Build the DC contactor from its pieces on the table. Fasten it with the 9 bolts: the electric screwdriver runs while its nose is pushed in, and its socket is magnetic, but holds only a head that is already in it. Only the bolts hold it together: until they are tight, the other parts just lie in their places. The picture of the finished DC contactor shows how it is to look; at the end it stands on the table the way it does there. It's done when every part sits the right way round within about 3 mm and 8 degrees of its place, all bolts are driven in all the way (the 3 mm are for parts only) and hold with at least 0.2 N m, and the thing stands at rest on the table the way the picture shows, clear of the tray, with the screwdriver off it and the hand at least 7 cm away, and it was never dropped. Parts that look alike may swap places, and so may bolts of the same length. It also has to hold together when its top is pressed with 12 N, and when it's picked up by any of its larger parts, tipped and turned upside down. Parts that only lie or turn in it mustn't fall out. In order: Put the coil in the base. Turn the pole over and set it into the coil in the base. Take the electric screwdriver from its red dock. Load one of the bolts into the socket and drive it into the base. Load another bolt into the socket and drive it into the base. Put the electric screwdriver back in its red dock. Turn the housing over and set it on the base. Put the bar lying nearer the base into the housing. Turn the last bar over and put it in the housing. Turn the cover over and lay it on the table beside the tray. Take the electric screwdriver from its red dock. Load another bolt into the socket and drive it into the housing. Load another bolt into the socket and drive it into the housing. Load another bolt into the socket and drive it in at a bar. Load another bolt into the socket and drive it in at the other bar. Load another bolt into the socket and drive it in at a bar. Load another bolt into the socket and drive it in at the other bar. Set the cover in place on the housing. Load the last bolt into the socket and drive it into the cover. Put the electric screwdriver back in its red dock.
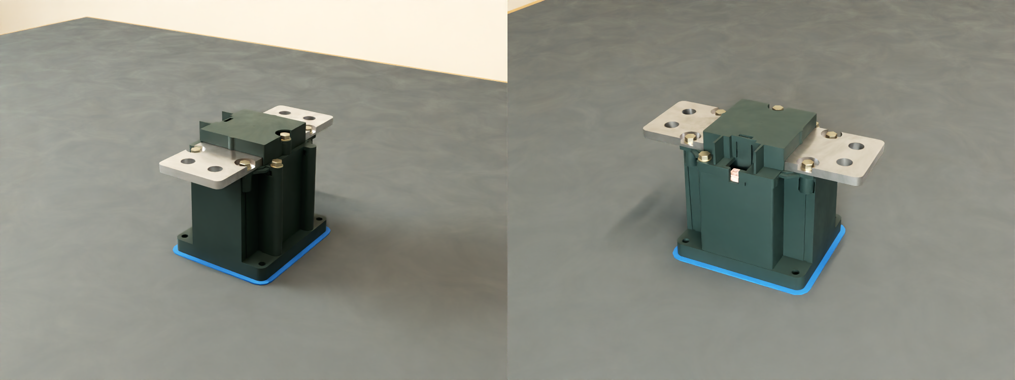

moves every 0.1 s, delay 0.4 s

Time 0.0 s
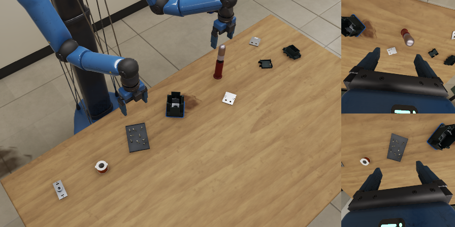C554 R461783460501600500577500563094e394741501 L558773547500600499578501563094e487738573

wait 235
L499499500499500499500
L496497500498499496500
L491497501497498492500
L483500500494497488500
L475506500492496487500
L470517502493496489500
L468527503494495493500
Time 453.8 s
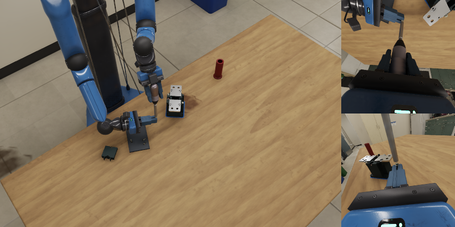C554 R482820471596512524524500403003e394771516 L483780467518588457591501540039e470765563

hold
L500500501
L500501500
L500501500
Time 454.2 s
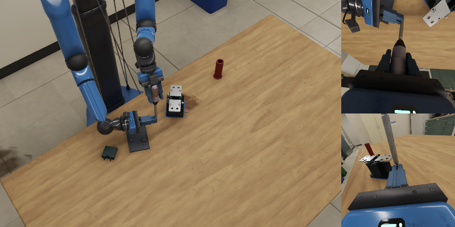C554 R482820471596512524524500403003e394771516 L483781468518588457591501541039e470765564

hold
L500500501
hold
hold
hold
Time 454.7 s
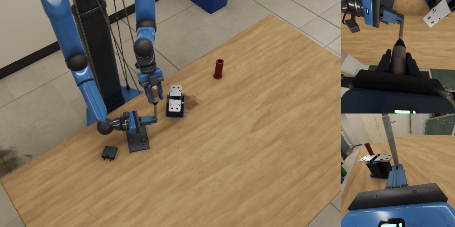C554 R482821471596512524524500403003e394771516 L483782467518588457591501541039e470765564

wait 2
L500501500
L500502500
L500503501
L500503501
L500504501
L500504501
L500504501
hold
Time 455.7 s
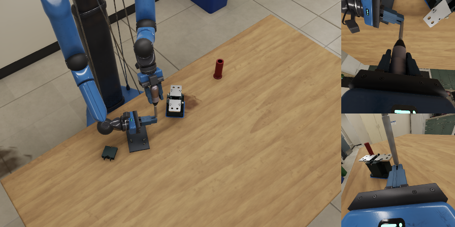C554 R482821471596512524524500403003e394771516 L483782467518588457591502541039e470765565

hold
L499501500
L499500500
L499498500
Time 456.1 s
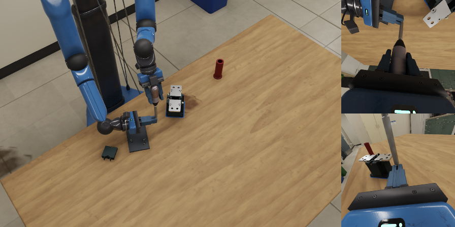C554 R482821471596512524524500403003e394771516 L483783468518588457591501541039e470765565

hold
hold
L500500501
hold
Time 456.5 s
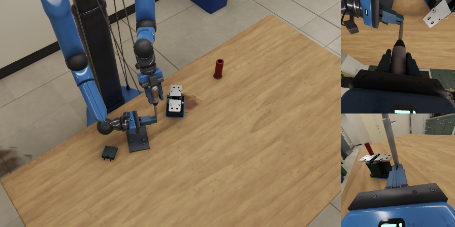C554 R482821471596512524524500403003e394771516 L483783468518588457591501541039e470765565

hold
hold
hold
hold
hold
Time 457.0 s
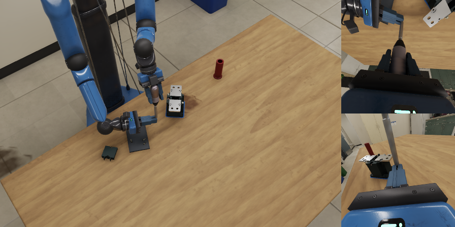C554 R482820471596512524524500403003e394771516 L483783468518588457591501541039e470765565

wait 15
R500499500500500500514
R500499500500500500508
hold
R500499501
R498499501 L500498499
R495499500 L499496500
R491499498499500499500 L500492502
R487499498496499500500 L501488504
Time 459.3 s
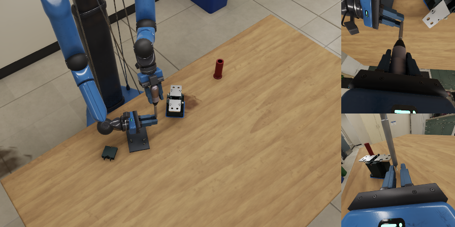C554 R482820470596512524524499403016e394771516 L483783468518589457591501540039e470765565

R487499499490497500500 L504487510
R488500500483495499500 L508489519500501499500
R491502501477493499500 L512492529499501499500
R493502502472491499500 L515495537499501500500
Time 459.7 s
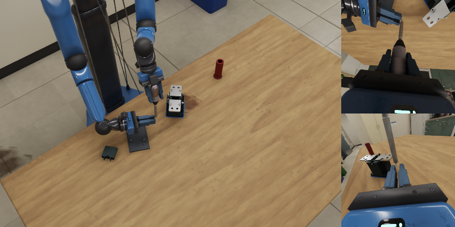C554 R479820470596512524524498403011e394771517 L483781468518588457591501541039e470765565

R494502503470490498500 L517497542
R495502503469489498500 L518498543
R494502503469488498500 L518498543
R494502503470487498500 L517499543
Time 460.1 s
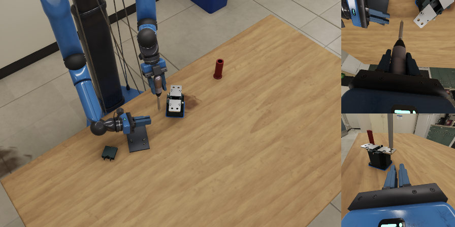C554 R474821469594519528533470410011e392771518 L487777478518588456592501539039e471767570

R494503502471486498500 L515501539501499500500
R494503502471486498500 L512504532
R494502502471485497500 L509508522501499500500
R493503503472484497500 L505512512
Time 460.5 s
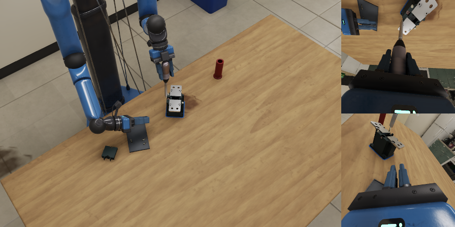C554 R472822471590530533544432441011e391772519 L495776497517588455592501539039e472771584

R493503501472483498500 L502512505
R493503501473482498500 L500509502
R494502501474481498500 L500504500
R494503502474481497500
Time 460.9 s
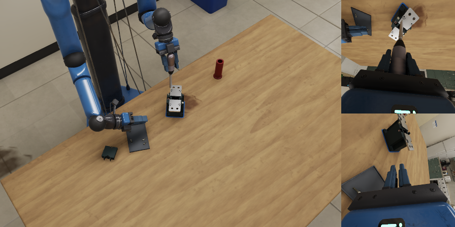C554 R469823472583543536549414488011e391772520 L500779509518588457592501540039e470773596

R493503502474480497500
R493503501475479498500
R493502501476479498503
R493503501476478499500
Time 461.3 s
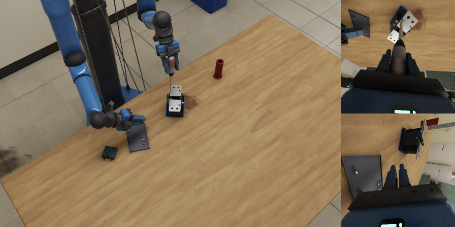C554 R466824472574556537543418538011e391772521 L500783510518588457592501540039e469773600

R493503502477477499500
R493502502478476499500
R493502501479475499495
R493502501480474499500
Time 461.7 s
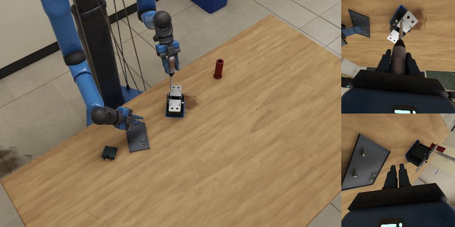C554 R463825472564567536521439577011e391772522 L501783510518588457592501540039e469773600

R493502500481474500500
R492503501481473500500
R492502501482473500500
R492502501484472501500
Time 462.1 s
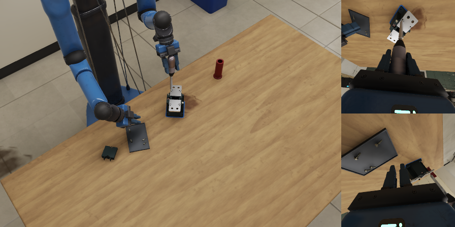C554 R460826473552578533487469594013e391772523 L501783510518588457592501540039e469773600

R493502501484471502500
R493502500485471502500
R493501500487471502500
R493501500488470503500
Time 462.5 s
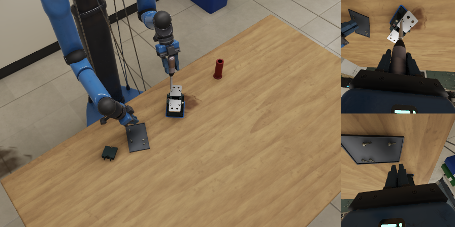C554 R457828473539588529448495585007e391772524 L501783510518588457592501540039e469773600

R492501501488470503500
R492501501489469503500
R491501501491469505500
R491501501492469506500
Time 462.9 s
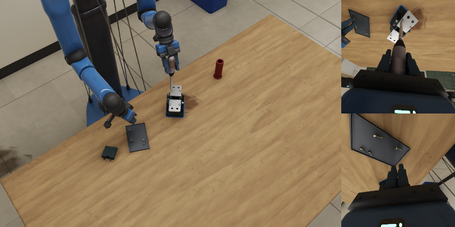C554 R454828474524594523416508553007e392772525 L501783510518588457592501540039e469773600

R492503500493471505500
R494507500495475504500
R495511501497482504500
R497515501498490502500
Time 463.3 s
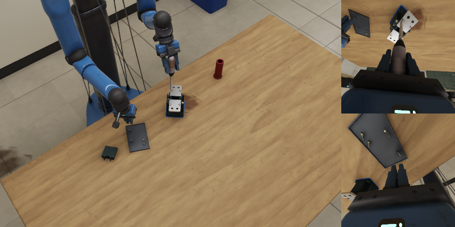C554 R450829474508598515400507507007e392772525 L501783510518588457592501540039e469773600

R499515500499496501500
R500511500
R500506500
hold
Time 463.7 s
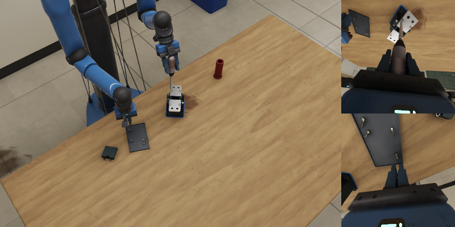C554 R448833474498600509404500473007e393772526 L501783510518588457592501540039e469773600

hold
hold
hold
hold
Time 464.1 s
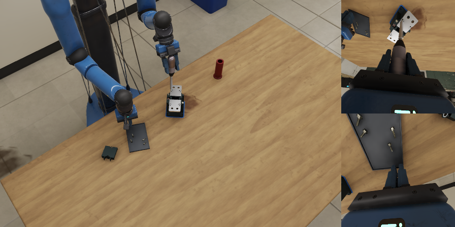C554 R448837474497600509404500471007e393772526 L501783510518588457592501540039e469773600

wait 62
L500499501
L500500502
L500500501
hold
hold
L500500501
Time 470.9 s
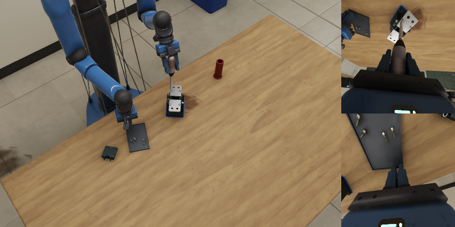C554 R447837474497600509404500471007e393772526 L501783510518588457592501540039e469773600

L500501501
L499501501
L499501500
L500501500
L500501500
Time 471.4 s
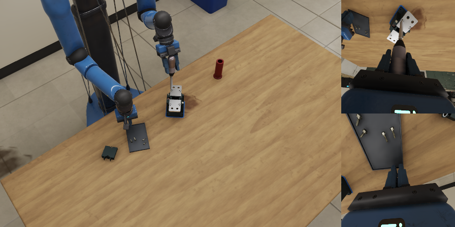C554 R447837474497600509404500471007e393772526 L501783510518588457592501540039e469773600

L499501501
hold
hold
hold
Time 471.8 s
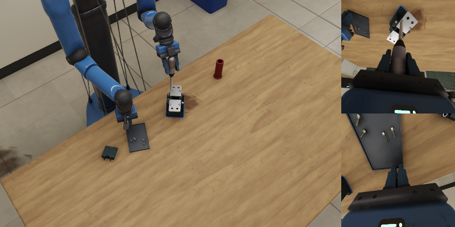C554 R447837474497600509404500471007e393772526 L501784510518588457592501540039e469773601

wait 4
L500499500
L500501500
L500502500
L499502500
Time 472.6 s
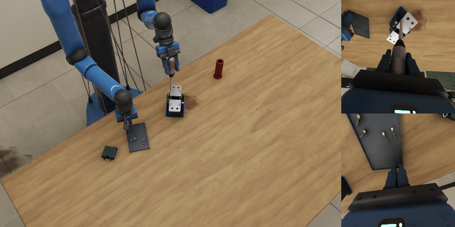C554 R447837474497600509404500471007e393772526 L501785510518588457592501540039e469773601

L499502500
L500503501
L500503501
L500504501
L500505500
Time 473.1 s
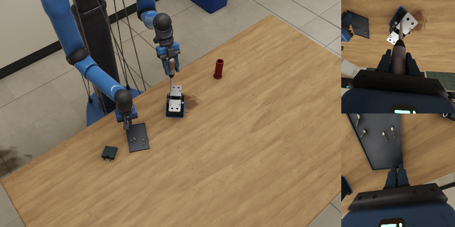C554 R447837474497600509404500471007e393772526 L501786510518588457592501540039e469773602

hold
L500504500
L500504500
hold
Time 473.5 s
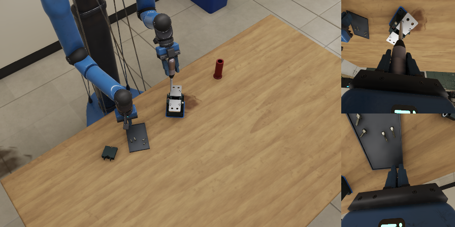C554 R447837474497600509404500471007e393772526 L501787510518588456592501540039e469773603

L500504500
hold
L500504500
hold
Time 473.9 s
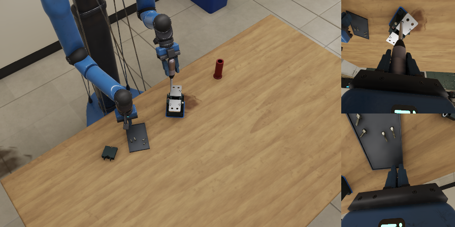C554 R447837474497600509404500471007e393772526 L501787510518588457592501540039e469773603

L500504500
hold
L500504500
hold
